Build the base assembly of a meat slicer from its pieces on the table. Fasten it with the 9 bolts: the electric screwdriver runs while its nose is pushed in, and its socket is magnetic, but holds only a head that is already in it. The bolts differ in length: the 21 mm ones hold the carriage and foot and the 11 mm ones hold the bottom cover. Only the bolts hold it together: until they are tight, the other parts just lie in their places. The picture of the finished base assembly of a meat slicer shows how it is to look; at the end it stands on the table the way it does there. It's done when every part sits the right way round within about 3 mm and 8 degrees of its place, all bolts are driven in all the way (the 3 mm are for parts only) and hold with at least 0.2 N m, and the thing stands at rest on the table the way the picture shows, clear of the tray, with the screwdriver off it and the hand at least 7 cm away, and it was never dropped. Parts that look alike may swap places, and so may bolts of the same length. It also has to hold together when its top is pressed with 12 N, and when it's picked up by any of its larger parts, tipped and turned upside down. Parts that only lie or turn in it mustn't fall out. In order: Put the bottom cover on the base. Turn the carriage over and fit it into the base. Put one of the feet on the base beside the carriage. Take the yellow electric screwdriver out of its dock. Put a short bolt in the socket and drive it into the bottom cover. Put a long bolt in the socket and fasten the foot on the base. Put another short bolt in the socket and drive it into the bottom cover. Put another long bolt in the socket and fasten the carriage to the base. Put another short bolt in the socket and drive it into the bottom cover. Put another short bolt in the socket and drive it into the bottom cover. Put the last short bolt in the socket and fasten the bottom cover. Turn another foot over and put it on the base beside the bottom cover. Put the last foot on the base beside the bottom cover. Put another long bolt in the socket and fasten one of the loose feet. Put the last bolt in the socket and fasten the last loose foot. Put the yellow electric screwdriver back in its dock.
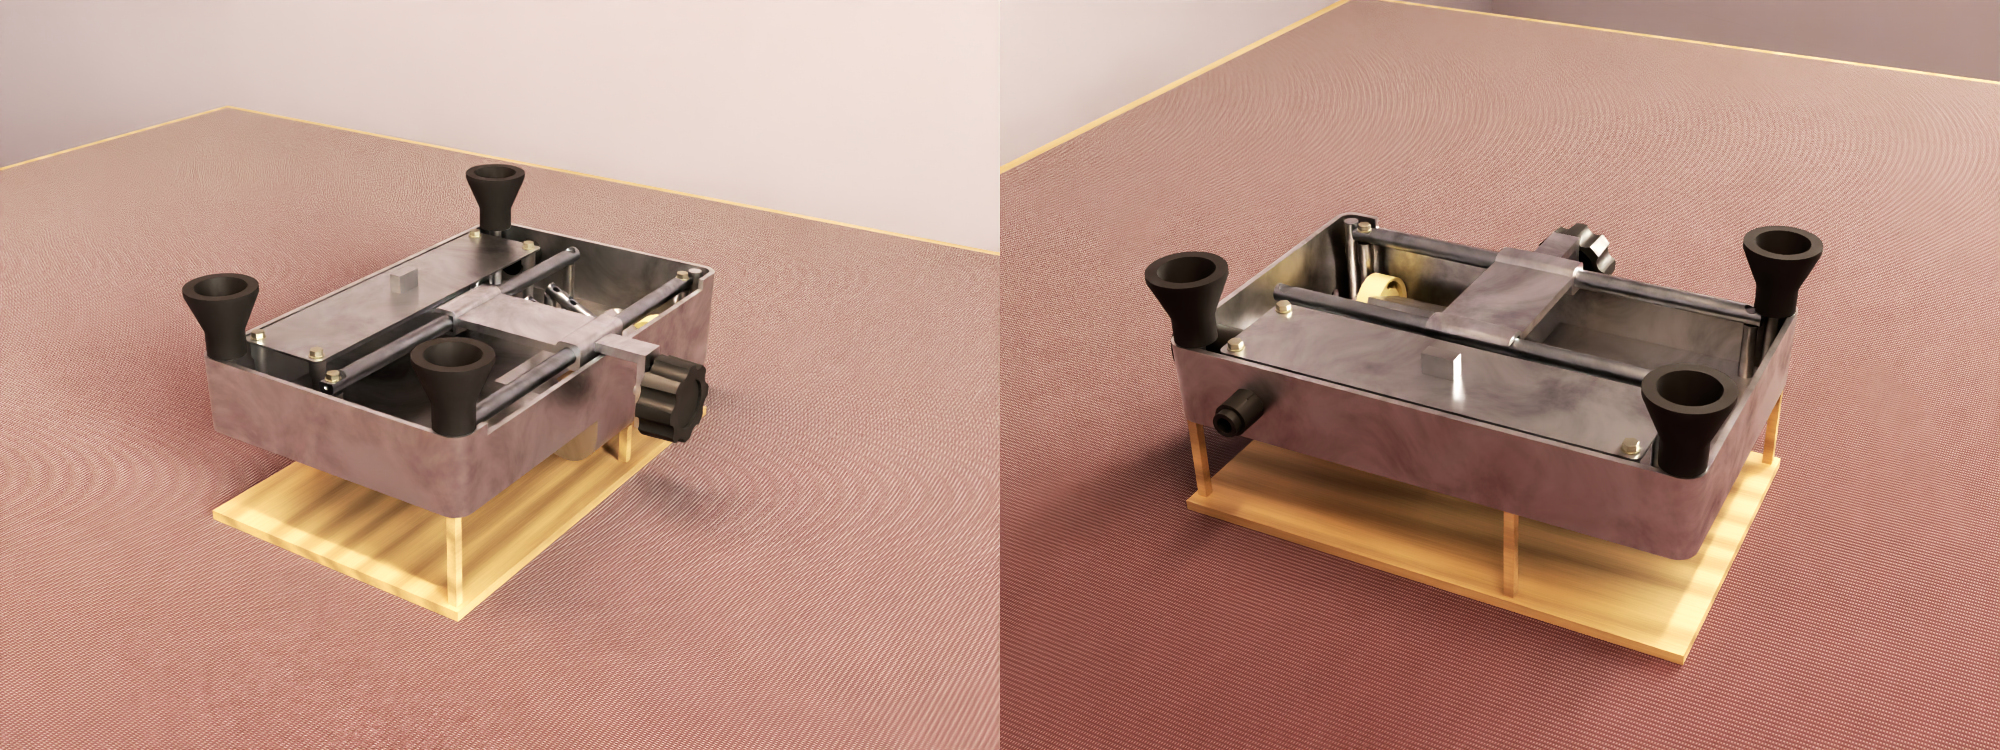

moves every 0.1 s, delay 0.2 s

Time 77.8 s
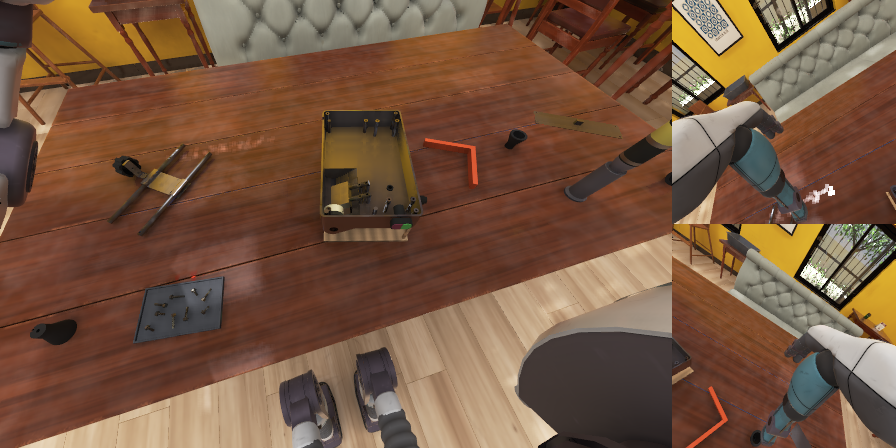C561 R598521373499600500472500596119t521487652i530630654m506630655e669517267 L452526375500600500528500404119t521514652i530370654m506370654e389545296 E484562

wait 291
R500498500 L500498500
R500493499 L500493500
R500486499e501483496 L500486499e502487498
R500480499e501474495 L500479499e503480496
R500474499501500500500e501466494 L500473498501500500500e504476496
R500472499e501463493 L501472499e505475496
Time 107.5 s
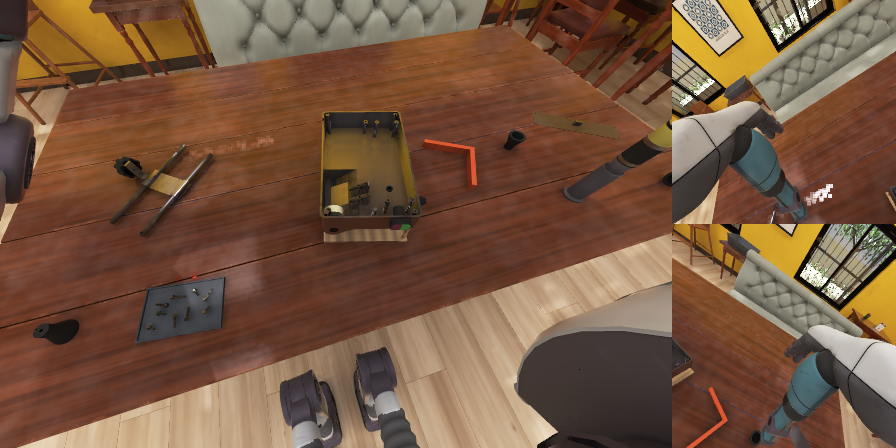C561 R597520373499600500472500596119t521487652i530630654m506630655e669514267 L451524376500600500528500404119t521514652i530370654m506370654e389543296 E484562

R500468500e501457493 L501469500e505470496
R500465500e501453493 L500465501e506467496
R500463500e501451493 L499463500e507466495
R500462500e502450493 L500462499e508465494
R500463500e503450494 L500463499e508465492
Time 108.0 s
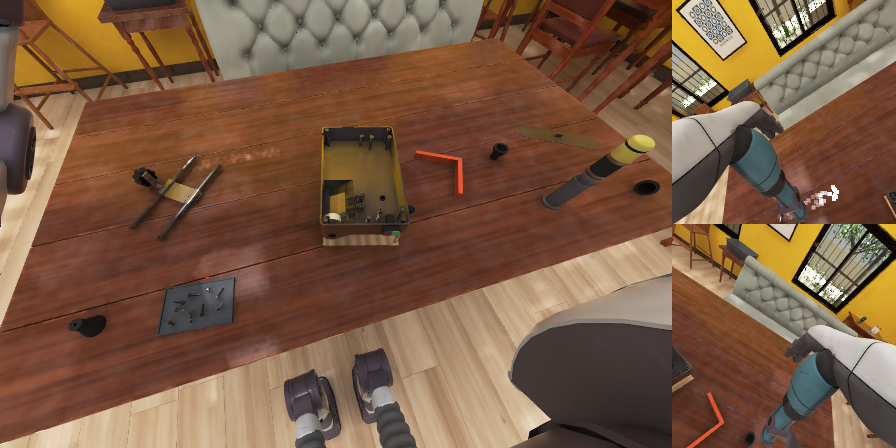C561 R597516376499600500472499596119t521487652i530630654m506630655e667504266 L451520379500600501528501404119t521514652i530370654m506370654e391541299 E484562

R501465500e504452494 L500464500e509467491
R500468500e505454495 L500468501e510470490
R500472500e507458496 L500473501e512475489
R500479501e508463498 L500479500e512481489
R500485501e508471500 L500486501e512487488
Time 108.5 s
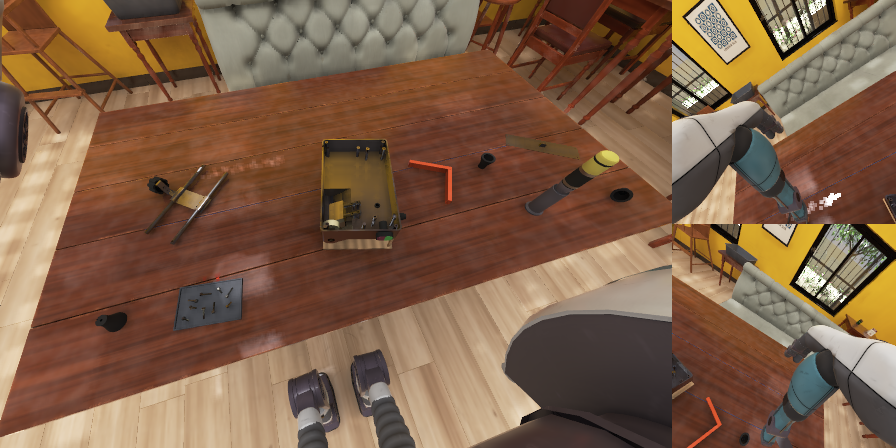C561 R596511379499600500472499596119t521487652i530630654m506630655e664493264 L450515382500600501528501404119t521514652i530370654m506370654e392537302 E484562

R500492501e508479501 L500493501e510492488
R500499501500500500500e508488503 L500500501e508498489
R500502501e507495503 L500503501499500500500e507500491
hold
R500500501500500500500
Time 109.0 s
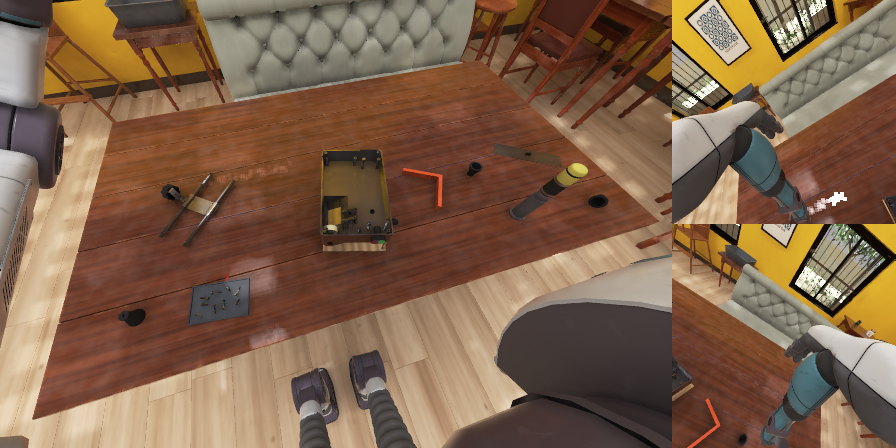C561 R595519383500600500472500596119t521487652i530630654m506630655e664497267 L449524385500600501528501404119t521514652i530370654m506370654e393547304 E484562

R500501500
hold
E501499
E511484
E529457
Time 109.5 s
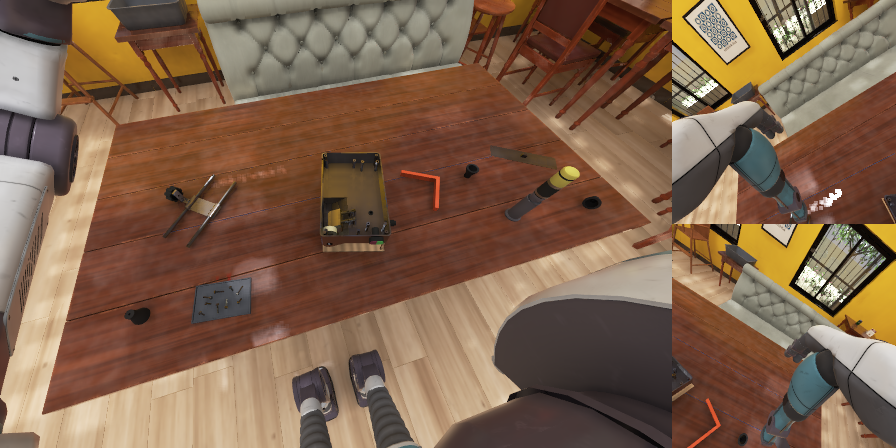C561 R594522384500600500472500596119t521487652i530630654m506630655e665499268 L449527386500600500528500404119t521514652i530370654m506370654e394549304 E484562

L500499500 E549428
E559413
E554420
E536447
hold
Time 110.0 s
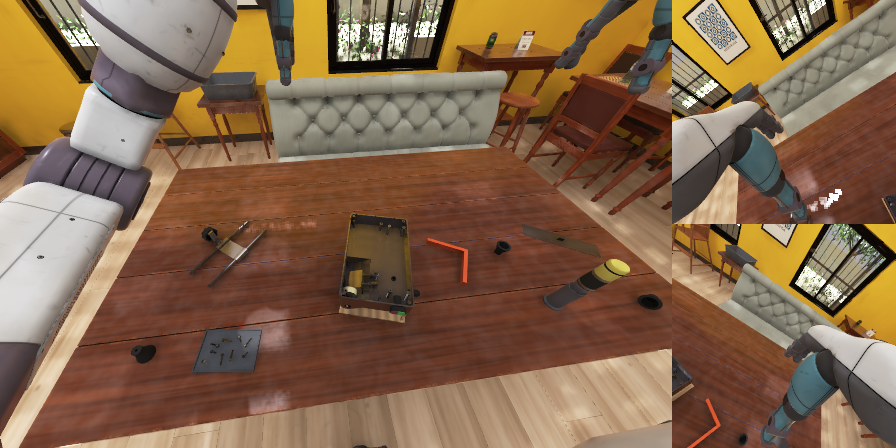C545 R621528359500600500491500600119t521487652i530630654m506630655e669505232 L479533389500600500509500400119t521514652i530370654m506370654e409555318 E495546

hold
hold
hold
hold
hold
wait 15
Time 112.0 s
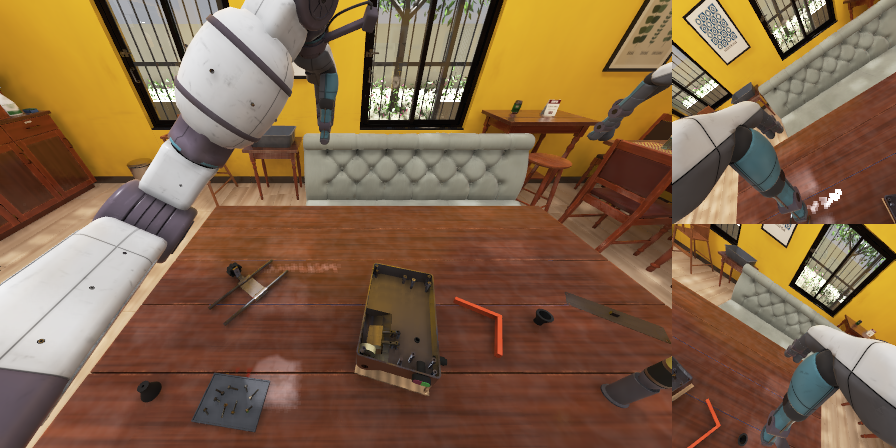C538 R633531346500600500500500600119t521487652i530630654m506630655e669508215 L494536388500600500500500400119t521514652i530370654m506370654e418559324 E500538

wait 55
B499498500
B497495500
B495491500
B492488500
B490484500
B488481500
B487478500
